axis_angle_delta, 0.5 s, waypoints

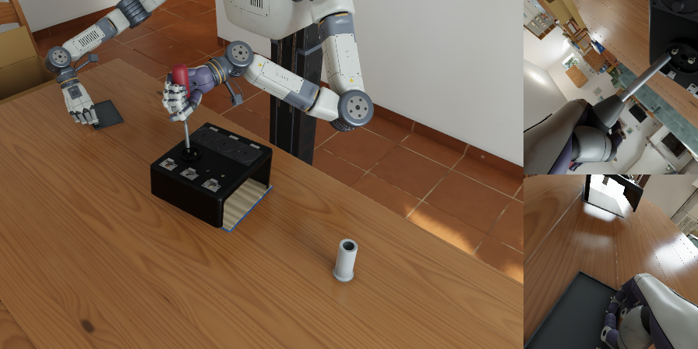R 547 -309 758, -16 6 -99, 32 95 1, 0, tips 18 39 105, 19 52 107, 6 44 67, -10 41 59, -21 40 54. L 592 203 1047, 86 50 -5, -48 85 20, 0, tips 37 -60 105, 19 -34 73, 6 -35 74, -9 -28 70, -21 -27 69. Base. Camera 1078 919 1611, -55 -50 -66, -67 74 0

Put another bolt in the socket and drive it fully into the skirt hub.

right position: -0.2 -0.1 1.5; rotation: -0.48 0.85 0.21 0.3; thumb: 0.0 0.3 -0.2; index: 0.1 -0.4 -0.2; middle: 0.0 0.0 -0.3; ring: -0.1 0.2 -0.3; little: 0.0 0.1 -0.3
left position: 0.0 -0.1 0.0; rotation: -0.41 0.91 0.03 0.4; thumb: -0.3 -1.1 -0.7; index: 0.1 -0.9 -1.7; middle: 0.1 -0.8 -2.3; ring: -0.1 -1.4 -2.2; little: -0.3 -1.3 -2.1
base: 0.0 0.0 0.0
